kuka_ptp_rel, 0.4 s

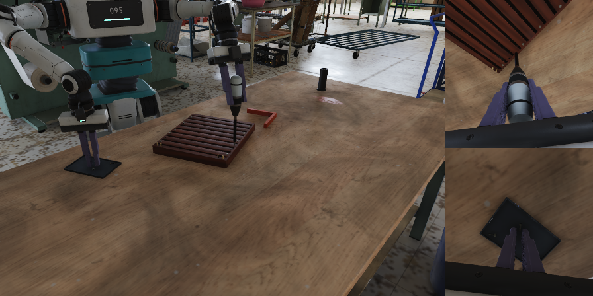R joints 96 30 -125 76 -75 61 60, 538 -226 25, -1 0 -100, -33 -94 0, 11. L joints 94 28 -92 63 -99 76 -143, 677 213 195, 34 0 -94, 0 100 0, 37. Torso joints 343. Base. Camera 1524 -322 559, -77 44 -47, 49 87 0

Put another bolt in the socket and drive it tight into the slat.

R: PTP_REL {A1 -0.83, A2 -0.43, A3 -0.22, A4 -0.57, A5 -0.58, A6 -0.76, A7 0.18}
R: GRIP(7.4)
L: PTP_REL {A1 -0.72, A2 -0.27, A3 -0.20, A4 -0.34, A5 -0.34, A6 -0.76, A7 0.08}
L: GRIP(0.5)
